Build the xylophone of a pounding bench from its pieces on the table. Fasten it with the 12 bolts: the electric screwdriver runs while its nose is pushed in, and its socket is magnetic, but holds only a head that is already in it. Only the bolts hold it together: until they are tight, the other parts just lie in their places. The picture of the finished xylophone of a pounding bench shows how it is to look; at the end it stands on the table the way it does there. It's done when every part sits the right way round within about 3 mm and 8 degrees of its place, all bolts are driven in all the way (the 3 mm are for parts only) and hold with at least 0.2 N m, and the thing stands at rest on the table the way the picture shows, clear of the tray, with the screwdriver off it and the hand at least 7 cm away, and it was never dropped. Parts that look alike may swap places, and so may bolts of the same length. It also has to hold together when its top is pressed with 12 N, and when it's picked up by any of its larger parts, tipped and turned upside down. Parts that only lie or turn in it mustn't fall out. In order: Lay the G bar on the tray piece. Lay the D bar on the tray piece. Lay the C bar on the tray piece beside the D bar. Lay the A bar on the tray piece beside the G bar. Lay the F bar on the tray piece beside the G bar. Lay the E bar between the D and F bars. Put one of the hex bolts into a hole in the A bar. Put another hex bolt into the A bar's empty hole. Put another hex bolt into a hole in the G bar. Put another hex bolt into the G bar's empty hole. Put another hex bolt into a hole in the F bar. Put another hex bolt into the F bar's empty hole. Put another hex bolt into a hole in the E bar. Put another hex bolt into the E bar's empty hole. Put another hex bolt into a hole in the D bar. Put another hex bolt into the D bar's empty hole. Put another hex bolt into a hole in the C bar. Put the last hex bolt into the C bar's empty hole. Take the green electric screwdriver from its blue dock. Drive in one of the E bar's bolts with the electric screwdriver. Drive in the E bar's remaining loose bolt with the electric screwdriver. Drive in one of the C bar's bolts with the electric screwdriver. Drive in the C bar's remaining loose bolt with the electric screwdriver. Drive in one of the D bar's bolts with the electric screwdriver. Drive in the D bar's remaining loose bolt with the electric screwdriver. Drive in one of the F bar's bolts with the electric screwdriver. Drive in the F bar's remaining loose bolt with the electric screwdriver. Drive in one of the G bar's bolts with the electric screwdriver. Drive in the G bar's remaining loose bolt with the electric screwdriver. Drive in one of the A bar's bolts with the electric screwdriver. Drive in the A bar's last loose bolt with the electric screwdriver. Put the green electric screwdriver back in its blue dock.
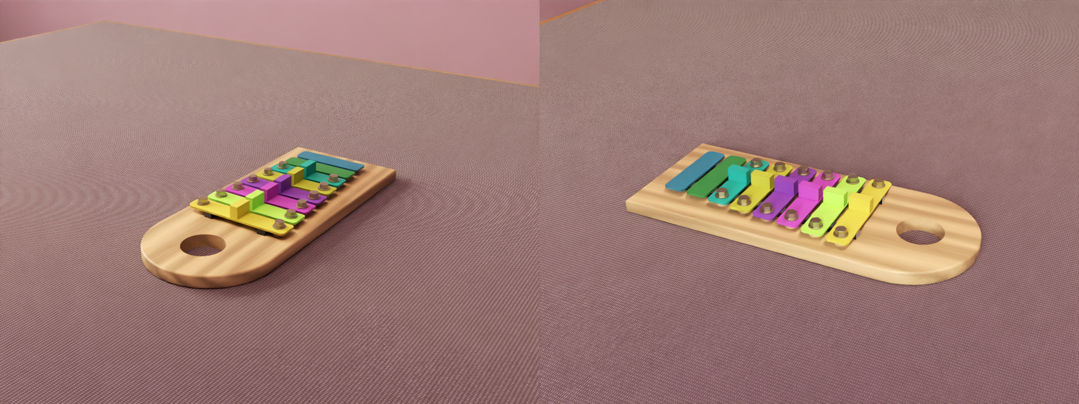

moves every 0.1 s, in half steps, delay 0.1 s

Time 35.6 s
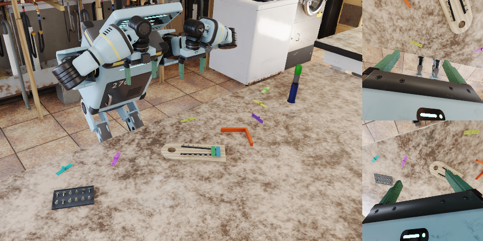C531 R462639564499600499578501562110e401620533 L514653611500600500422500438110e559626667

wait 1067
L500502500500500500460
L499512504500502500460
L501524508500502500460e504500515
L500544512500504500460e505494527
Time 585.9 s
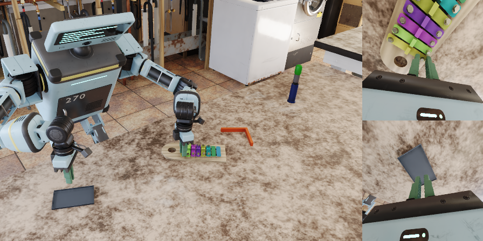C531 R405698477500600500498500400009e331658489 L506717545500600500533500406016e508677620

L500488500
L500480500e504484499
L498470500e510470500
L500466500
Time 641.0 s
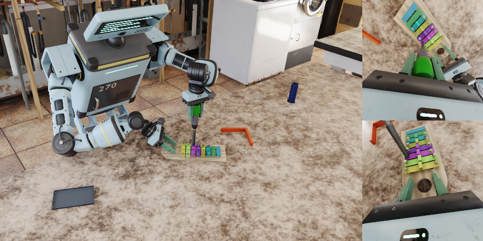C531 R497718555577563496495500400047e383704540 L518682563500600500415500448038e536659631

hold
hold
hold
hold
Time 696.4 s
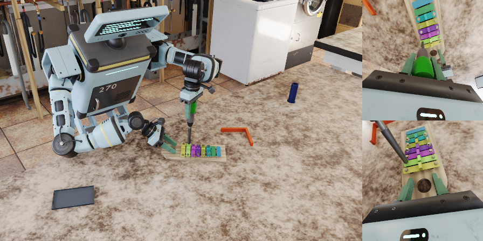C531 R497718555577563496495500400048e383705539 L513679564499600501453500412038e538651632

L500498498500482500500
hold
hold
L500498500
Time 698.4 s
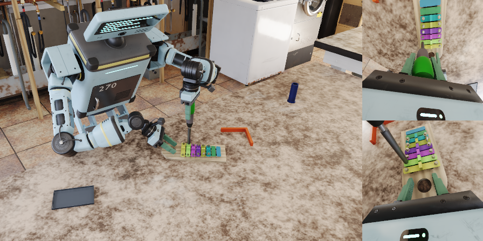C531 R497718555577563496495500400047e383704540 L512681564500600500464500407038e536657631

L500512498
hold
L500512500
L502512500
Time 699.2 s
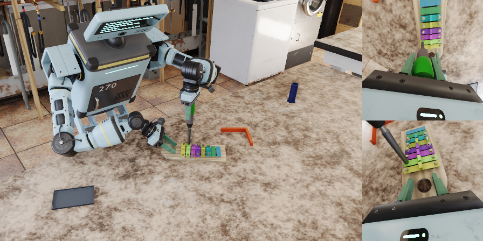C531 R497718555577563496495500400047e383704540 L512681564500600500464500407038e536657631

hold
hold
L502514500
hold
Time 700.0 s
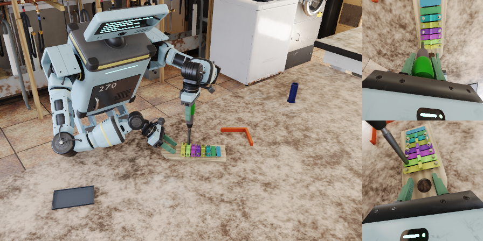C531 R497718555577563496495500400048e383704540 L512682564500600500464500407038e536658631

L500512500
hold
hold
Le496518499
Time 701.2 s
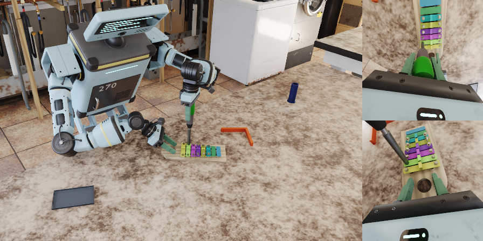C531 R497718555577563496495500400047e383704540 L512682564500600500464500407038e536659630

hold
hold
hold
hold
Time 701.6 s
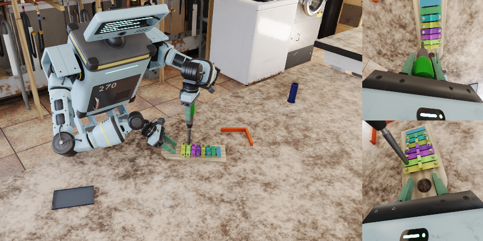C531 R497718555577563496495500400047e383704540 L512682564500600500464500407038e536659630

hold
hold
hold
hold
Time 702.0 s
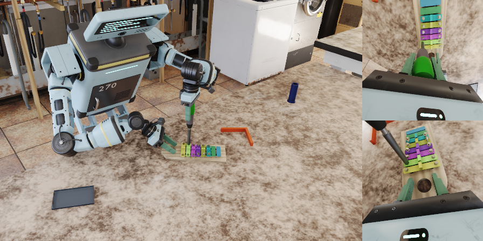C531 R497718555577563496495500400047e383704540 L512682564500600500464500407038e536659630

hold
hold
hold
hold
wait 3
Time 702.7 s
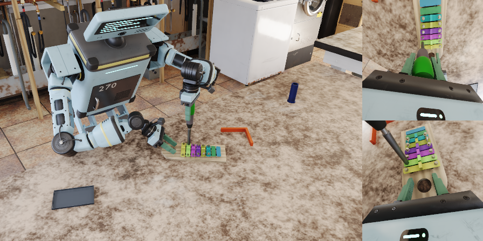C531 R497718555577563496495500400047e383704540 L512682564500600500464500407038e536659630

hold
hold
hold
hold
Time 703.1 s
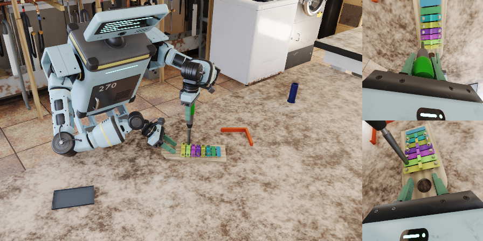C531 R497718555577563496495500400047e383704540 L512682564500600500464500407038e536659630

hold
hold
hold
L500506498
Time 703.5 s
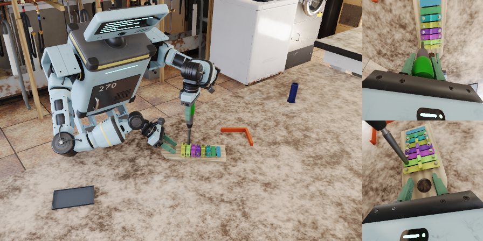C531 R497718555577563496495500400047e383704540 L512682564500600500464500407038e536659630

L500500498e506488503
L500490498e509472506
L502482500e509466508
L510478500e508460510
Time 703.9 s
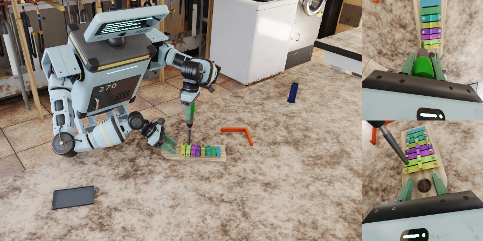C531 R497718555577563496495500400048e383704540 L512681564500600500464500407038e537655631

L521478497e510458510
L538486492e510462512
L551492488e508466514
L551494488e506466513
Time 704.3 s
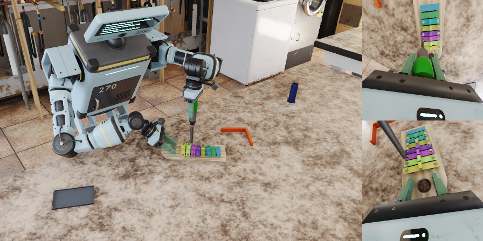C531 R497718555577563496495500400048e383705539 L518677563500600500464500407038e539646633

L540500493e504472511
L523498496
L509498497498498500500
hold
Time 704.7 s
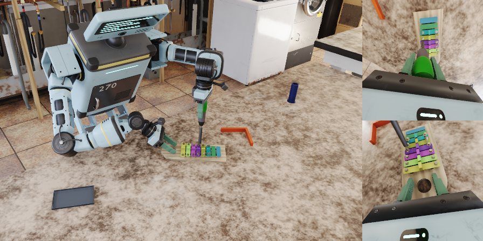C531 R498718555577563496495500400047e383704540 L525677562499600500464500407038e539643635

hold
hold
hold
hold
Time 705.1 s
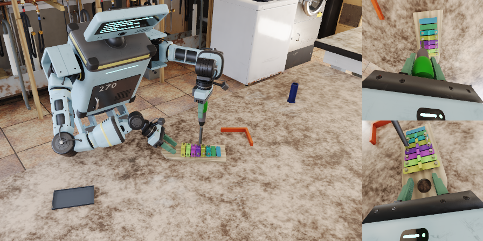C531 R497718555577563496495500400047e383704540 L525677562500600499464499407038e539643635

hold
hold
hold
hold
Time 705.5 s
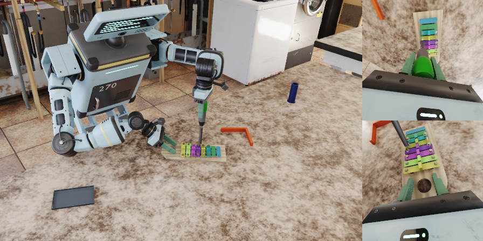C531 R497718555577563496495500400047e383704540 L525677562500600499464499407038e539643635

hold
hold
hold
hold
hold
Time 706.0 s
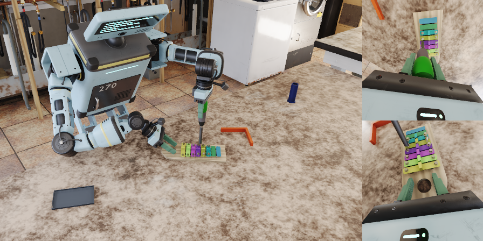C531 R497718555577563496495500400047e383704540 L525677562500600499464499407038e539643635

hold
hold
hold
hold
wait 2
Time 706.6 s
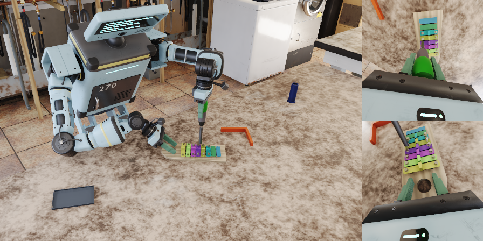C531 R497718555577563496495500400047e383704540 L525677562500600499464499407038e539643635

hold
hold
hold
hold
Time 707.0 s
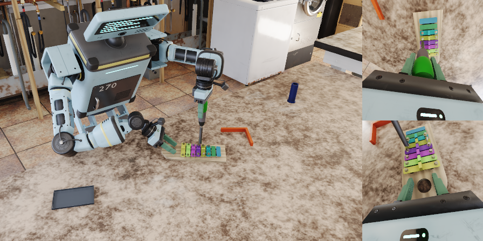C531 R497718555577563496495500400047e383704540 L525677562500600499464499407038e539643635

hold
hold
hold
hold
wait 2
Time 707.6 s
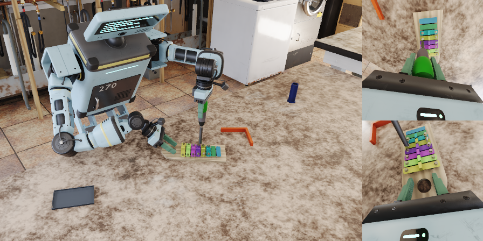C531 R497718555577563496495500400047e383704540 L525677562500600499464499407038e539643635

hold
hold
hold
hold
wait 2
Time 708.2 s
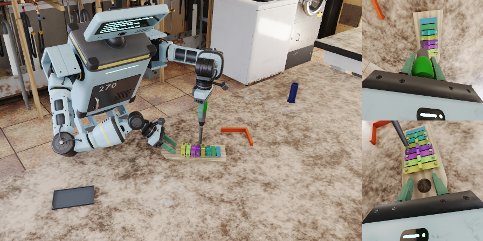C531 R497718555577563496495500400047e383704540 L525677562500600499464499407038e539643635

hold
hold
hold
hold
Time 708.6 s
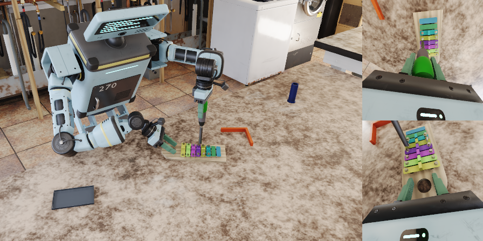C531 R497718555577563496495500400047e383704540 L525677562500600499464499407038e539643635

hold
hold
L500498498502502500500
L499500492506510499500
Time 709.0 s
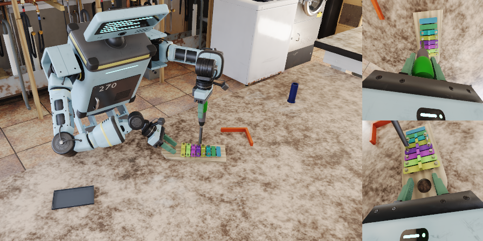C531 R497718555577563496495500400047e383704540 L525677562500600499464499407038e539643635

L496502485512520500500
L493502483514524500500
L493502483514526500500
L495502483512526500500
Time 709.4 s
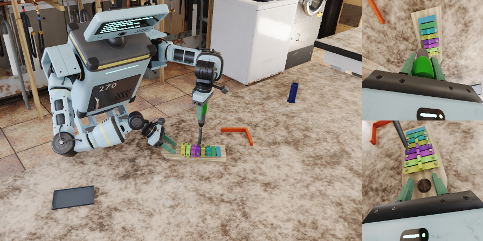C531 R497718555577563496495500400048e383704540 L524678559500600508451507413038e534642627

L495502483512524500500
L495502483514524500500
L495504483514524500500
L496504489
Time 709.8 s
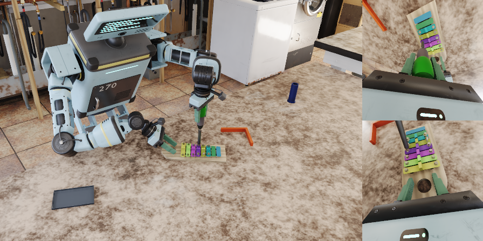C531 R497718555577563496495500400047e383704540 L523678555502598518436515425038e528640619

L498504498502504500500
L502504502
L502506500500502500500
L500506500500514502500
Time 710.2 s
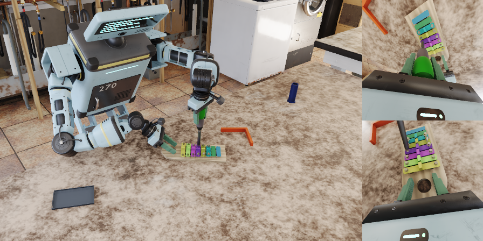C531 R497718555577563496495500400047e383704540 L523679555502598520433516428038e527641619

L500508500501526506500
L502508500501530506500
L502508500501530506500
L502506500500520502500
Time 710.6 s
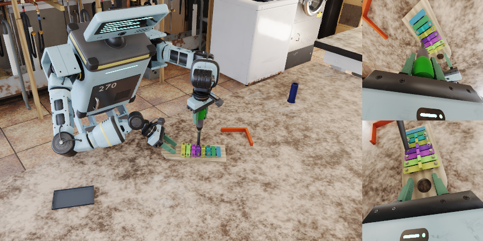C531 R497718555577563496495500400047e383704540 L522680555502598521420514441038e527641619

hold
L504506499
hold
Le500522498
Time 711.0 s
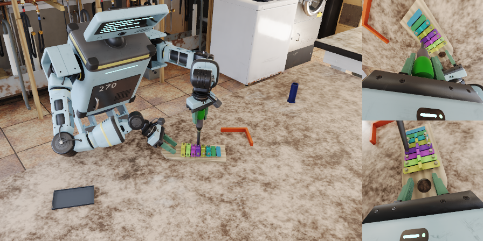C531 R497718555577563496495500400047e383704540 L522680555501598521417513446038e527641619

hold
hold
hold
L502502500
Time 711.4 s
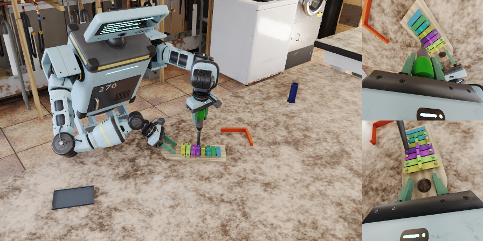C531 R497718555577563496495500400048e383705539 L522680555502598521417513446038e527644618

L502498498
L502490498498500500500e505486505
Re502498502 L504482501494500501500
L506478511487500502500
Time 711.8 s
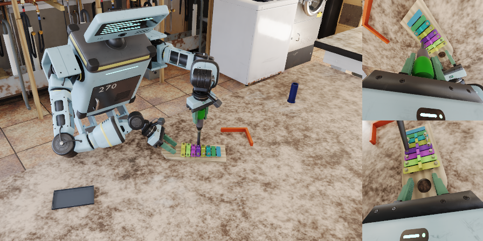C531 R498718555578563496495500400048e384706539 L523679555502598520417513446038e528642619

L507480519479500503500e545486555
Re502502502 L509500528477500502500e552494566
L509496528477500502500
L505494515483500503500
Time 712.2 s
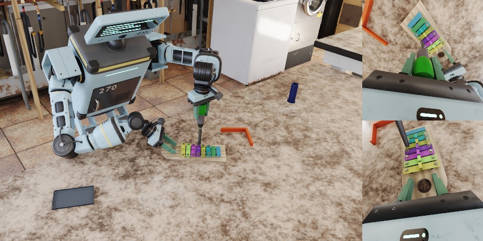C531 R497718555577564496495500400048e383704539 L524676559501600504416503445038e537639632

L503506507
hold
hold
L500498500
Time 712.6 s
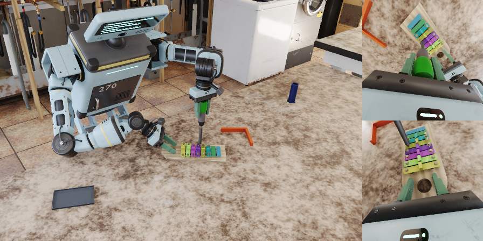C531 R497718555577563496495500400048e383704539 L525676561500600500416500445038e539640634

hold
hold
hold
hold
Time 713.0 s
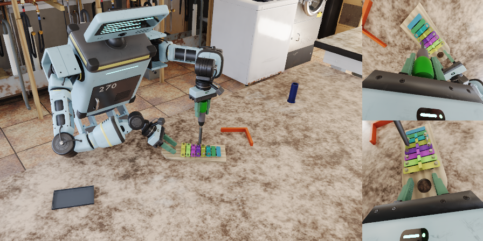C531 R497718555577563496495500400048e383704539 L525676561500600500416500445038e539640634

hold
hold
hold
hold
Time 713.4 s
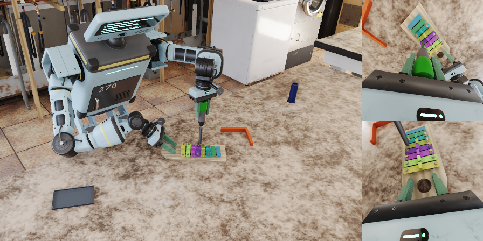C531 R497718555577563496495500400048e383704539 L525676561500600500416500445038e539640634

hold
hold
hold
hold
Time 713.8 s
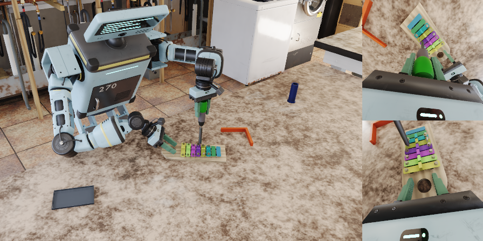C531 R497718555577563496495500400048e383704539 L525676561500600500416500445038e539640634

hold
hold
hold
hold
hold
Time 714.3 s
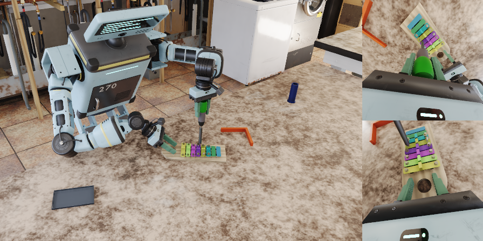C531 R497718555577563496495500400048e383704539 L525676561500600500416500445038e539640634

hold
hold
hold
hold
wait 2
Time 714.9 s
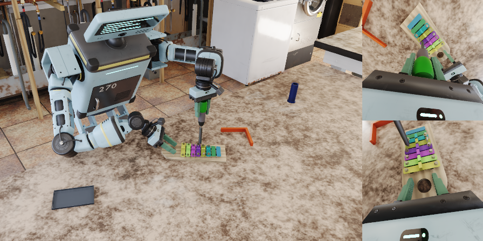C531 R497718555577563496495500400048e383704539 L525676561500600500416500445038e539640634

hold
hold
hold
hold
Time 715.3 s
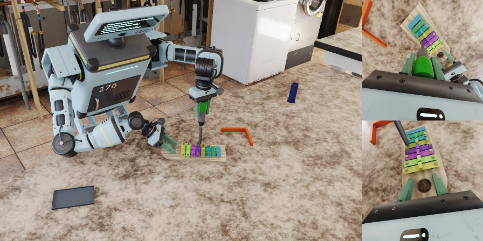C531 R497718555577563496495500400048e383704539 L525676561500600500416500445038e539640634

hold
hold
hold
hold
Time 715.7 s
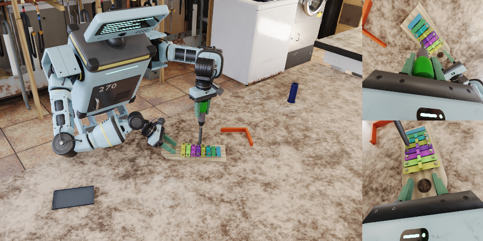C531 R497718555577563496495500400048e383704539 L525676561500600500416500445038e539640634

hold
hold
hold
hold
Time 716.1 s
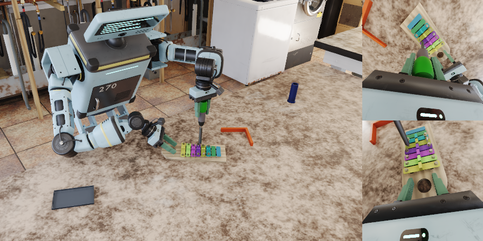C531 R497718555577563496495500400048e383704539 L525676561500600500416500445038e539640634

hold
hold
hold
hold
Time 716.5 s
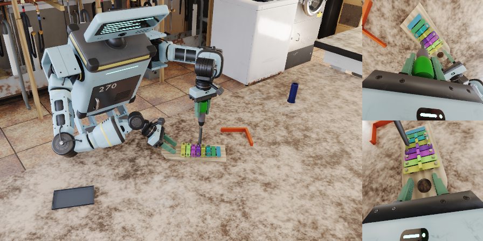C531 R497718555577563496495500400048e383704539 L525676561500600500416500445038e539640634

hold
hold
hold
hold
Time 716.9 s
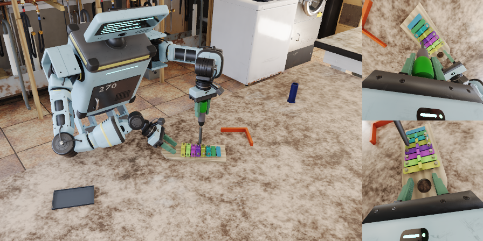C531 R497718555577563496495500400048e383704539 L525676561500600500416500445038e539640634

hold
hold
hold
hold
hold
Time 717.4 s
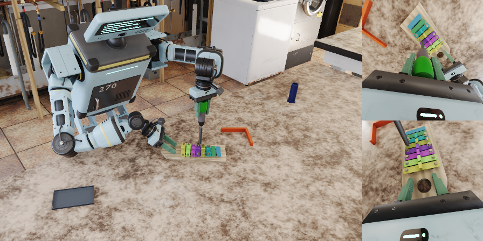C531 R497718555577563496495500400048e383704539 L525676561500600500416500445038e539640634

hold
hold
hold
hold
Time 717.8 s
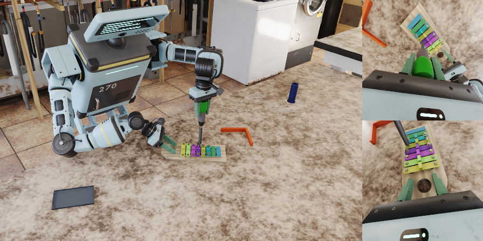C531 R497718555577563496495500400048e383704539 L525676561500600500416500445038e539640634

hold
hold
hold
hold
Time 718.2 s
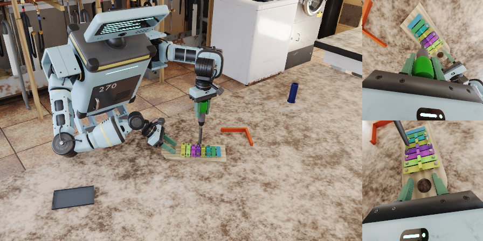C531 R497718555577563496495500400048e383704539 L525676561500600500416500445038e539640634

hold
hold
hold
hold
hold
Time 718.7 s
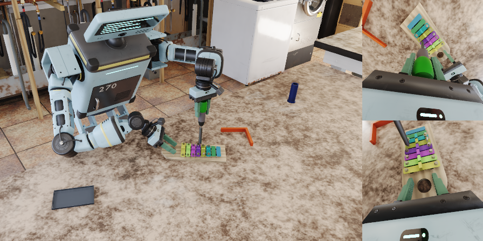C531 R497718555577563496495500400048e383704539 L525676561500600500416500445038e539640634

hold
hold
hold
hold
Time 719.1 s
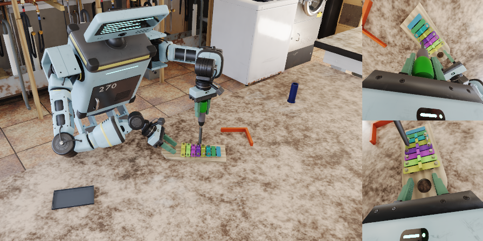C531 R497718555577563496495500400048e383704539 L525676561500600500416500445038e539640634

hold
hold
hold
hold
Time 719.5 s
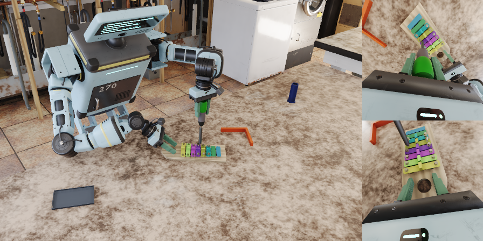C531 R497718555577563496495500400048e383704539 L525676561500600500416500445038e539640634

hold
hold
hold
hold
hold
